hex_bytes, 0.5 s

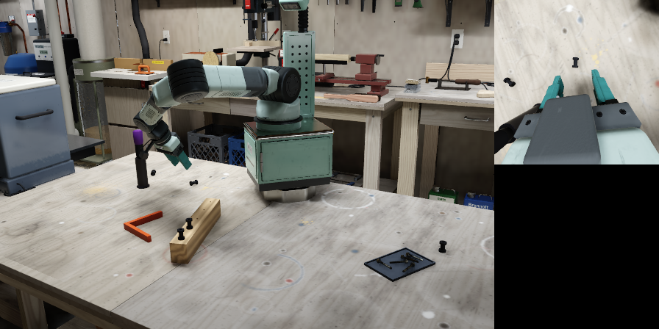R -252 526 1665, 38 83 41, 73 0 -68, 56. Camera 627, -1 31 95, 100 3 0

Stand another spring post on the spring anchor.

73B76BAEF6E98DA99C66D
